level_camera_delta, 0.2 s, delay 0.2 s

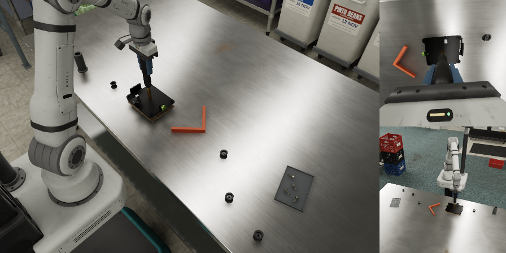R -172 733 930, 0 100 0, -70 0 71, 34. Base. Camera 923, -1 75 66, 100 1 0

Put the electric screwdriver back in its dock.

R500491500500495500467 B500500500
